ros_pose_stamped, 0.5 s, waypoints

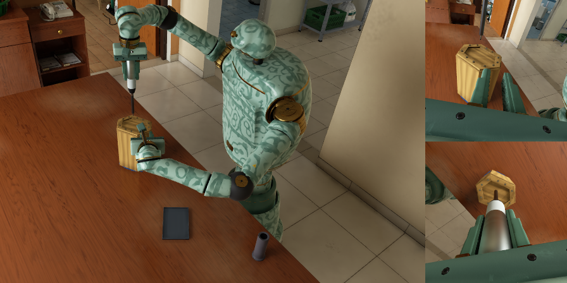R 533 -131 437, 0 0 -100, 99 -17 0, 31. L 526 25 281, -25 -93 -26, -97 25 0, 19. Base. Camera 835 1080 1133, -38 -69 -62, -90 42 9
right_pose: {position: {x: 0.5329, y: -0.1311, z: 0.4369}, orientation: {x: -0.764, y: -0.645, z: -0.001, w: 0.000}}
right_gripper: {position: 0.0306}
left_pose: {position: {x: 0.5262, y: 0.0250, z: 0.2806}, orientation: {x: 0.485, y: -0.629, z: 0.371, w: 0.481}}
left_gripper: {position: 0.0188}
base: {forward: 0.0000, left: 0.0000, turn_left: 0.000}

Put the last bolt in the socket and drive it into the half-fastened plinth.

right_pose: {position: {x: 0.5624, y: -0.1835, z: 0.4202}, orientation: {x: -0.767, y: -0.642, z: 0.000, w: 0.001}}
right_gripper: {position: 0.0000}
left_pose: {position: {x: 0.4895, y: 0.1374, z: 0.2895}, orientation: {x: 0.559, y: -0.727, z: 0.245, w: 0.316}}
left_gripper: {position: 0.0297}
